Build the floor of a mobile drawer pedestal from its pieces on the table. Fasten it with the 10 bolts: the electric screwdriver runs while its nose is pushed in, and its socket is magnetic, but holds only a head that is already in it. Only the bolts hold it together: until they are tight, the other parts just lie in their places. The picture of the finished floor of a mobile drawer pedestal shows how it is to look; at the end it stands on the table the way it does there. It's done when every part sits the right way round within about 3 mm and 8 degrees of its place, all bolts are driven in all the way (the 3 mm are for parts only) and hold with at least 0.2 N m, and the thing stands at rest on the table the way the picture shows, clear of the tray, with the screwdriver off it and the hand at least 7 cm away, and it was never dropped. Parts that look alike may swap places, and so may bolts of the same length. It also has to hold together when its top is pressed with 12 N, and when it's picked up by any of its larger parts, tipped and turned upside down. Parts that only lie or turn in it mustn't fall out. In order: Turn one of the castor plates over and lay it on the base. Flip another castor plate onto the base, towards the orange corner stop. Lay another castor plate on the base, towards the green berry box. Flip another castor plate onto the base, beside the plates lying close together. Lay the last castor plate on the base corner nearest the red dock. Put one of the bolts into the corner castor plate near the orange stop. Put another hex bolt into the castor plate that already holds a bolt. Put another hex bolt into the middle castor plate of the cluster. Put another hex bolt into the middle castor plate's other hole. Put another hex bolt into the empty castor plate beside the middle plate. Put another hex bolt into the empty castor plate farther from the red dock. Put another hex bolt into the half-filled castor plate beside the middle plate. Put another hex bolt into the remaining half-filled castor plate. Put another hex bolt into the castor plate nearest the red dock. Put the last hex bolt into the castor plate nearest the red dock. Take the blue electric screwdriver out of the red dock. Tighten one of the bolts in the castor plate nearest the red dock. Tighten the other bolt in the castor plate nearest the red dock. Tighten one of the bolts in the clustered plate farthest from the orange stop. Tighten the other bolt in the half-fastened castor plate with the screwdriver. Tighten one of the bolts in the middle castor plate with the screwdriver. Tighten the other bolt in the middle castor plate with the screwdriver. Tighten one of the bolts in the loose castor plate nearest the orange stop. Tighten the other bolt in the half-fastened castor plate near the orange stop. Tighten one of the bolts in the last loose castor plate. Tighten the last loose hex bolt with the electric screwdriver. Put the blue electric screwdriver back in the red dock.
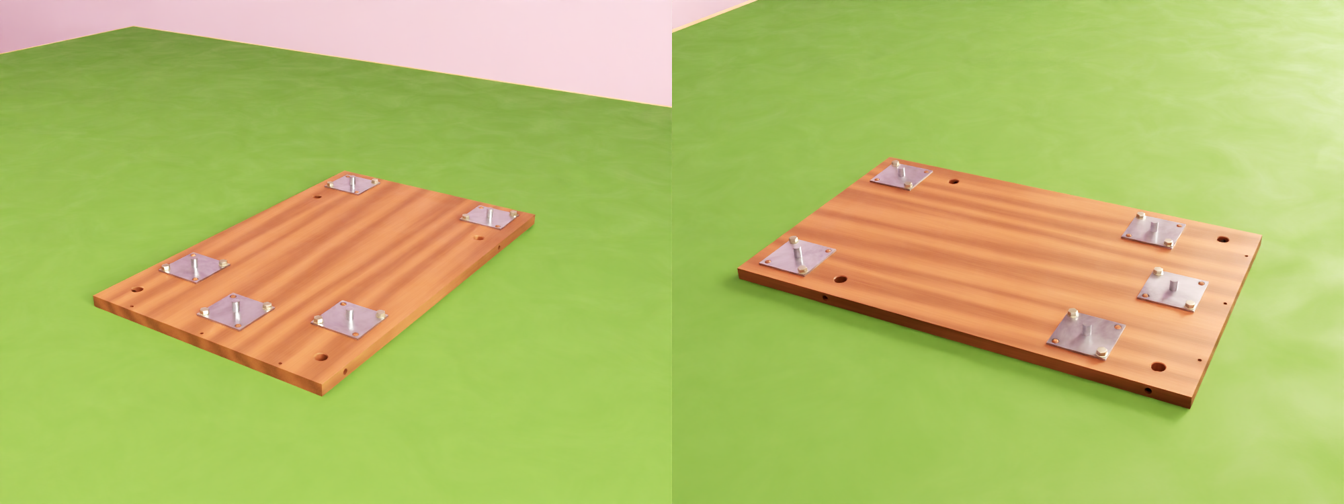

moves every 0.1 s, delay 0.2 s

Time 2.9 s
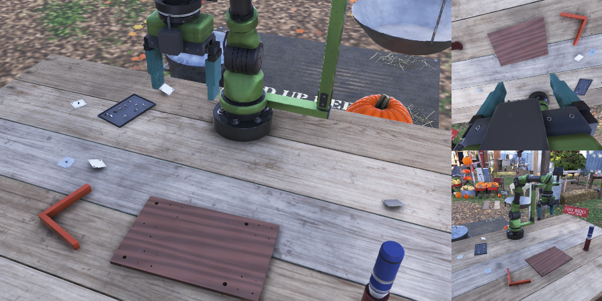C539 R482599413500600500407500536094e504556487

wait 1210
R500500500500500500460
R497503502500501500500
R493508505500502500500
R485515509500503500500
R477523513500505500500
R472528517500507500500
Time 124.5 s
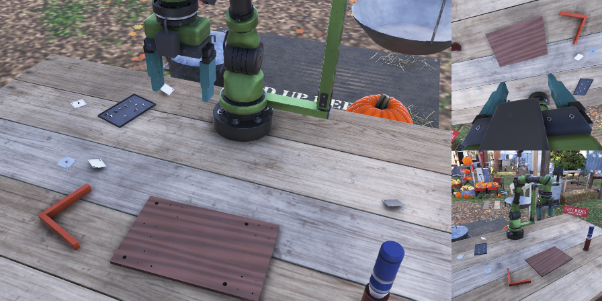C539 R480602415500600500407500538078e504556488

R469530519500507500500
R467532521500507500500
R465534522500508500500
R466534521500508500500
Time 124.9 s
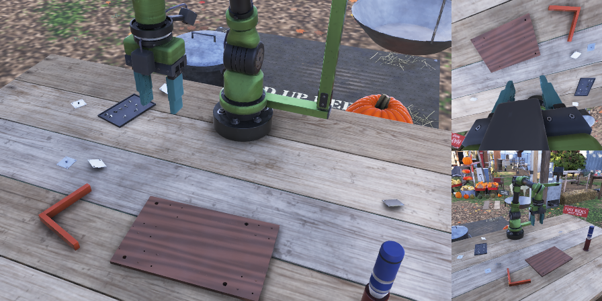C539 R468614422500600500411500546054e504555491

R468534519500507500500
R469533519500507501500
R469531521500508501500
R468529522500508500500
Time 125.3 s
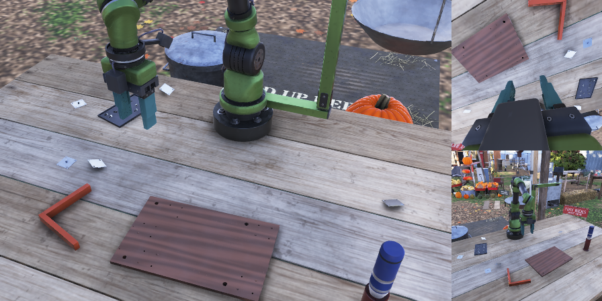C539 R454628431500600499417501556054e501555491

R467530522500507500500
R467531521500507500500
R467532521500508501500
R467533521500508501500
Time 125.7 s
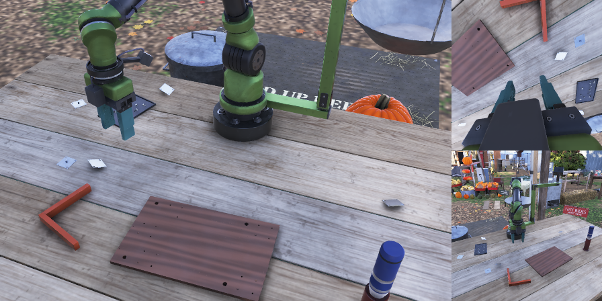C539 R440642440500600500424500565054e496557488

R466533521500507500500
R466533522500507500500
R467533523500508500500
R468532522500507501500
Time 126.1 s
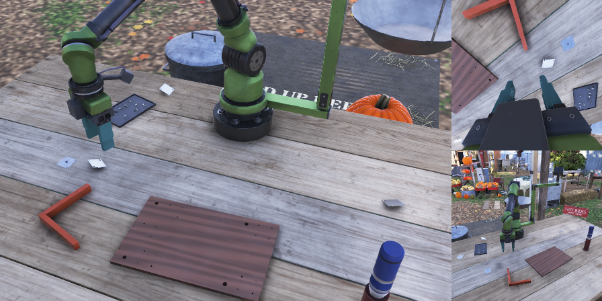C539 R425656449500600500432500573054e486561483

R471531520500506501500
R479528514500505500500
R488525507500503500500
R495519502
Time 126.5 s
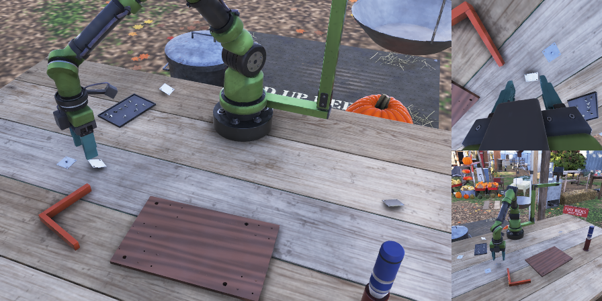C539 R412669458500600500439500580054e475567479

R499513500500501501500
R500506499
R500502499
R500500500
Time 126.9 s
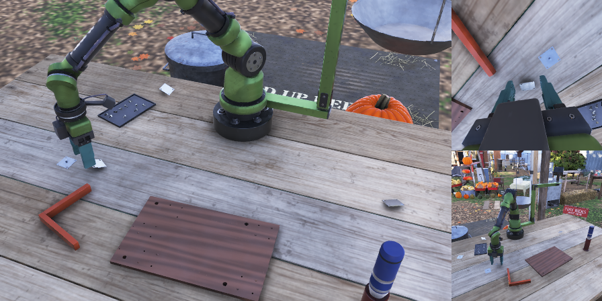C539 R410677459500600500441500581054e469572478

hold
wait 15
R500505500
R501511500
R501514501
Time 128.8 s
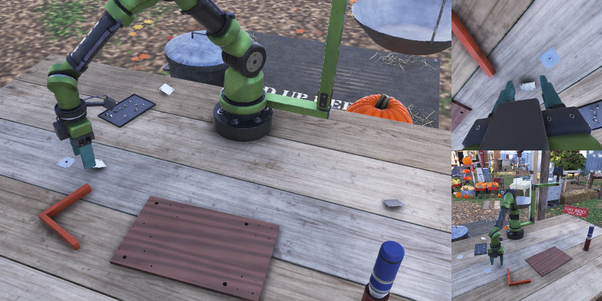C539 R410677459499600500441500581054e469572477

R501512501
R500507501500501500500
hold
hold
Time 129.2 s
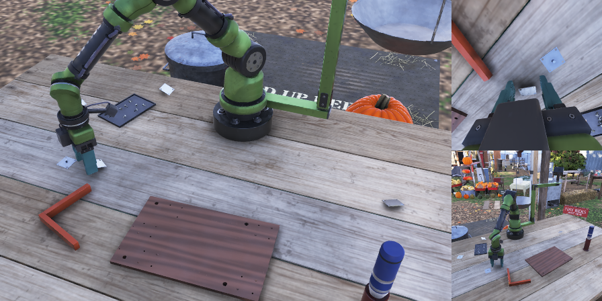C539 R411682459499600500441500581054e467574476

R500500500500500500497
R500500500500500500496
R500500500500500500509
hold
R500500500500500500497
hold
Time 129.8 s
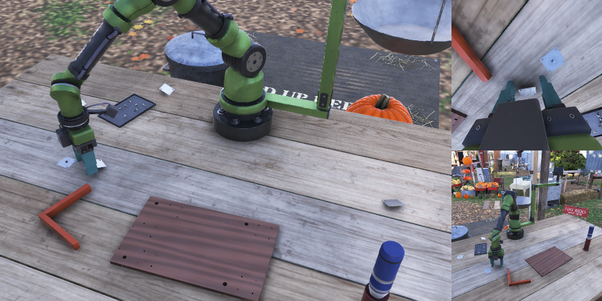C539 R411682459499600500442500581050e467574476

hold
R500500500500500500497
hold
R500500500500500500497
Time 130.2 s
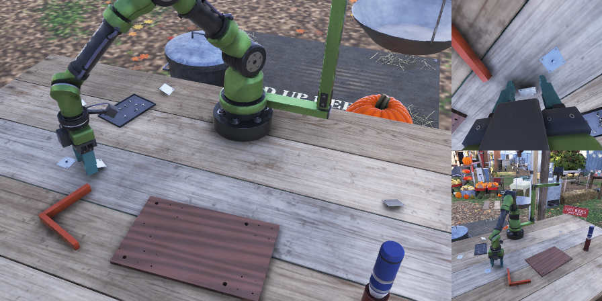C539 R411682459499600500442500581053e467574476

hold
R500500500500500500497
hold
hold
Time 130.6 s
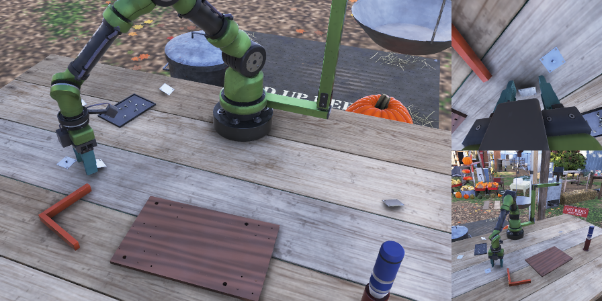C539 R411682459499600500442500581050e467574476

R500500500500500500497
hold
hold
R500500500500500500496
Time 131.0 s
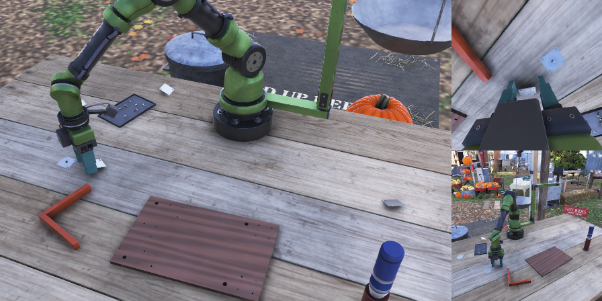C539 R411682459499600500442500581047e467574476

hold
R500500500500500500497
hold
R500500500500500500497
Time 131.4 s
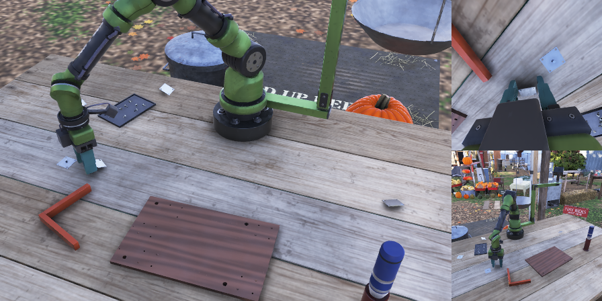C539 R411682459499600500442500581039e467574476

hold
R500500500500500500497
hold
hold
R500500500500500500496
R500500500500500500509
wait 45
R500497500
R501491500
R504481501500501500500
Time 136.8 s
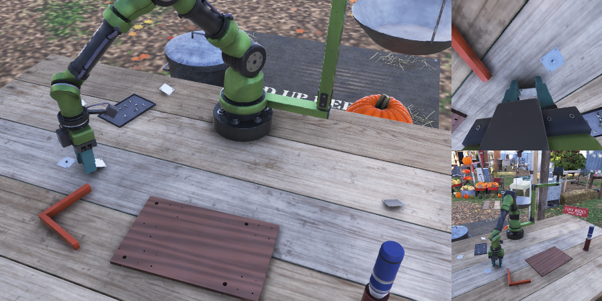C539 R411682459499600500442500581037e467574476

R508471503500504500500
R517467506500511500500
R530470512500520500500
R539476516500527499500
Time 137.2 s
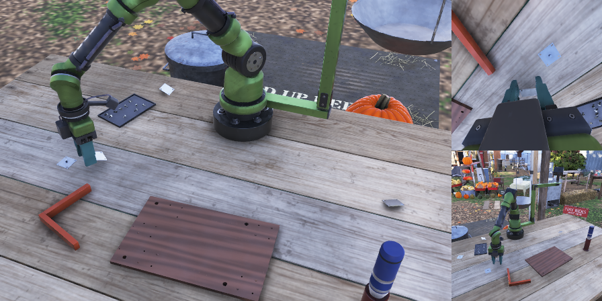C539 R412675460499600500444500583037e471570478

R542480517500530499500
R544481517500531499500
R547481518500531500500
R548482517501531500500
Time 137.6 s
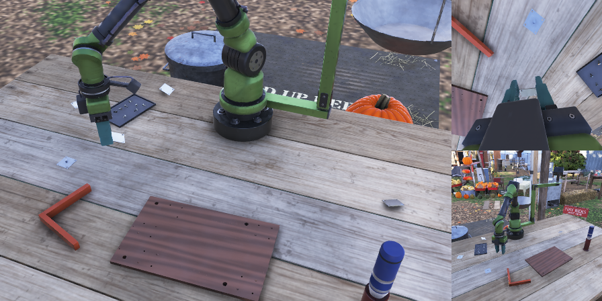C539 R427664465499600499476500597037e487560486

R547485513501533501500
R546488508502535503500
R545491503503535506500
R543496497505534507500
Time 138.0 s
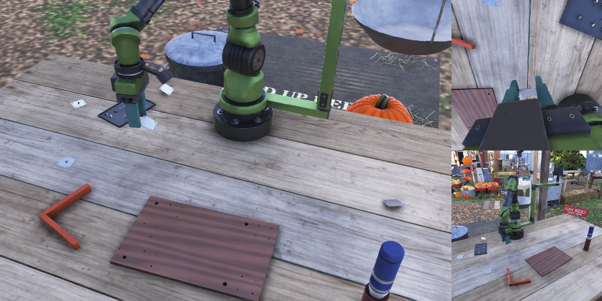C539 R447656472498600500522501597037e504553502

R540500491506534508500
R538504484509534509500
R535507478511533509500
R532510472513532508500
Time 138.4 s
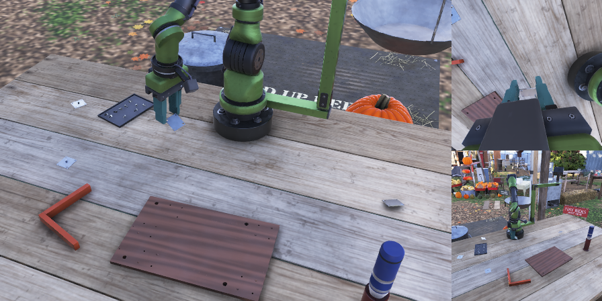C539 R465654471490599509567500575037e513553515

R530512468514531507500
R529514464516530506500
R528516462517530504500
R527517461517529502500
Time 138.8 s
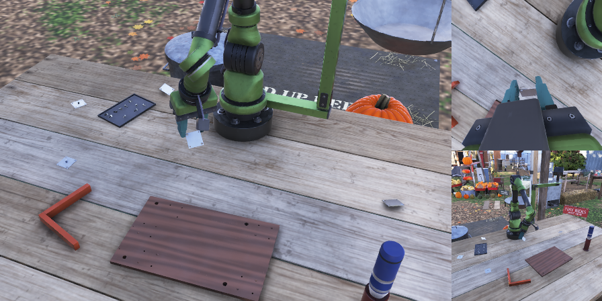C539 R479658460487593534593500537037e507554497

R526516460517529501500
R523516462516527499500
R518516467513522498500
R511517473509516498500
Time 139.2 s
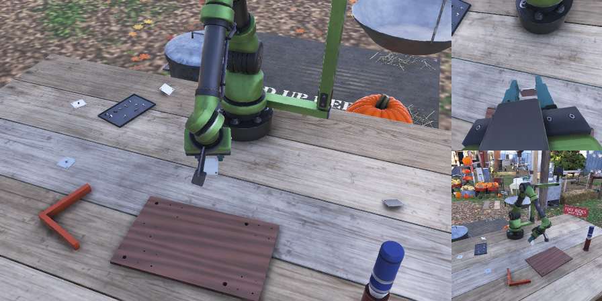C539 R491664444503581559600500495037e500565466

R504520479504509498500
R499519482501504499500
R496513483
R494506483
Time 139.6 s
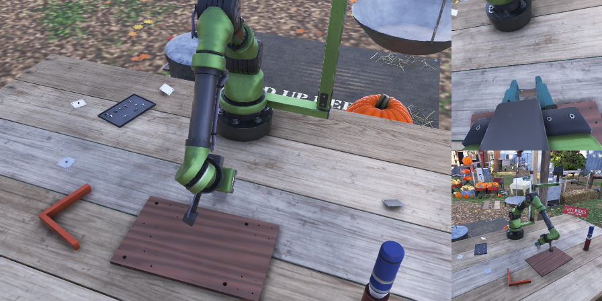C539 R496672432520571568596500471037e496579450

R493501482
R493500481
R495501480e494515491
R495504480
